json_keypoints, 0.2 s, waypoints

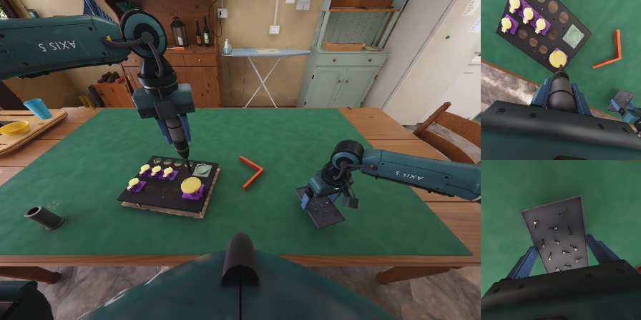R 400 -261 62, -1 -1 -100, -26 97 0, 96. L 449 159 291, 1 -1 -100, 26 -97 1, 35. Base. Head 0 44. Camera 112 0 535, 72 0 -70, 0 -100 0
{"right": {"points": [400.4, -260.8, 181.7, 414.6, -317.4, 62.0, 384.8, -205.5, 61.5]}, "left": {"points": [447.6, 159.3, 410.7, 455.7, 132.1, 290.8, 441.5, 185.3, 290.5]}, "base": [0.0, 0.0, 0.000], "head": [0.001, 0.769]}

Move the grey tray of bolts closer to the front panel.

{"right": {"points": [399.9, -260.9, 184.8, 413.0, -312.7, 65.0, 385.8, -210.4, 64.6]}, "left": {"points": [446.8, 159.1, 412.1, 453.8, 136.6, 292.3, 442.1, 180.5, 291.9]}, "base": [0.0, 31.9, 0.000]}
